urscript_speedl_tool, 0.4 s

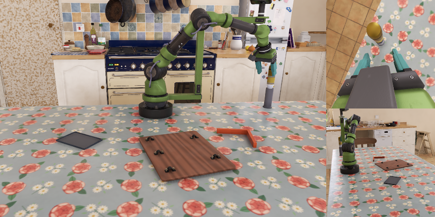R 524 231 1331, 33 89 30, 68 0 -73, 66. Camera 433, 0 31 95, 100 -1 0

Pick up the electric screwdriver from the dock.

speedl(in_tool([0.011, -0.005, 0.005, 0.01, 0.00, -0.02]), a=5)
rq_move(76)
